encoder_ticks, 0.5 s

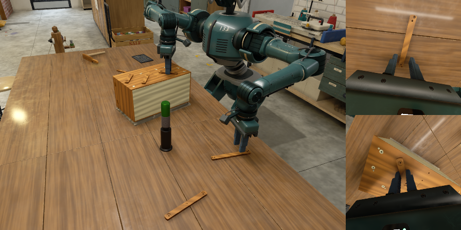R joints 111 2 -96 75 -69 91 -61, 451 59 943, 1 0 -100, 73 69 1, 15. L joints 107 73 -116 83 -84 81 -14, 454 493 805, 1 0 -100, -38 -92 0, 32. Torso joints 255. Base. Camera 1064 917 1373, -51 -68 -53, -80 60 0
3309,2074,961,2907,1263,3082,1353,15,3270,2875,731,2994,1096,2974,1891,32,255,0,0,2048

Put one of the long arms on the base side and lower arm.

3309,2075,960,2907,1263,3080,1352,30,3271,2875,731,2994,1096,2974,1891,32,255,0,0,2048
